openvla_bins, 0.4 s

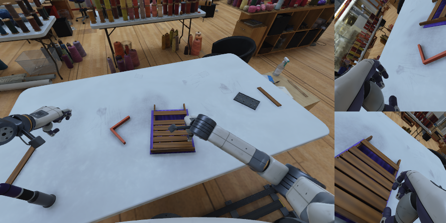R 100 103 693, 0 66 76, -5 -75 65, 27, tips 16 18 107, 16 76 107, 6 44 74, -10 40 66, -21 39 59. L -436 57 591, -15 44 89, -39 80 -46, 27, tips 16 -18 106, 16 -76 107, 6 -43 74, -10 -40 66, -21 -39 60. Base. Head -3 49. Camera 683, 0 -65 -76

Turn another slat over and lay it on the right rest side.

128 128 128 128 128 128 71 128 128 128 128 128 128 128 128 128 128 128 128 128 128 128 96 164 147 74 149 184 71 128 128 128 128 128 128 128 128 128 128 128 128 128 128 128 128 128 128 128 128
